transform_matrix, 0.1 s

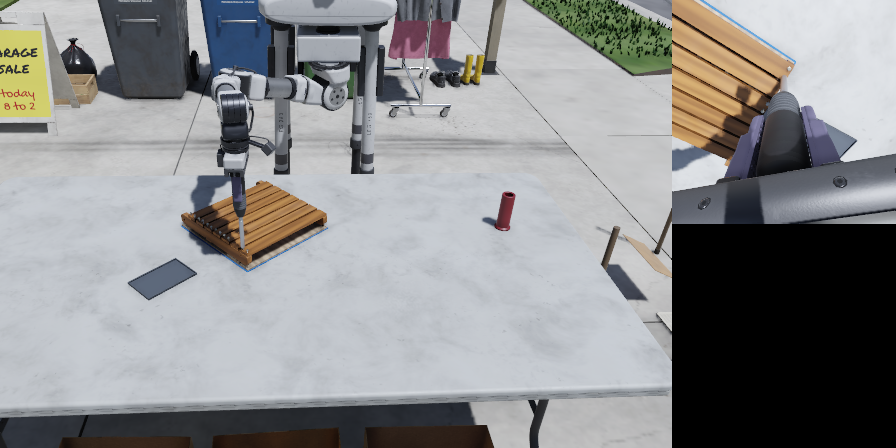R 797 -251 990, -1 -1 -100, 100 -4 -1, 34. Base. Camera 2082 -106 1727, -84 7 -54, 6 100 2
matrix: 0.043 0.999 -0.005 0.797 0.999 -0.043 -0.005 -0.251 -0.006 -0.005 -1.000 0.990; gripper: 0.034
base: 0.000 0.000 0.000

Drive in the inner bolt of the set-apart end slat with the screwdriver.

matrix: 0.043 0.999 -0.005 0.797 0.999 -0.043 -0.005 -0.251 -0.006 -0.005 -1.000 0.989; gripper: 0.020
